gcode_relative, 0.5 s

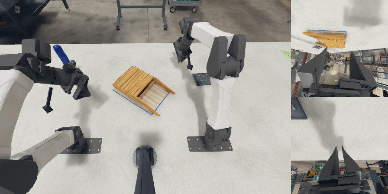R 537 -226 830, 37 7 -92, -28 96 -4, 14. L 247 256 940, 45 -48 -75, 76 65 3, 70. Camera -90 -1 1392, 55 -1 -84, -2 -100 0

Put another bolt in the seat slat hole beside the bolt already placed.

T1 G91 G1 X-34.4 Y-104.8 Z-4.7 A-2.4 B12.6 C-9.2 S14.3
